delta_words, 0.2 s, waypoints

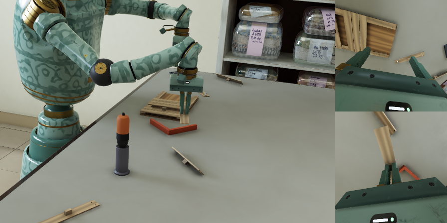R 89 515 1430, 1 100 -1, -100 1 2, 7. L 81 472 1966, 0 100 0, 27 0 96, 110. Base. Camera 643, 2 34 94, 100 -6 0

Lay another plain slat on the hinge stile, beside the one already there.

R left 5 down 3 away 28 cw 9 close 7 L right 0 tipaway 0 B500500500
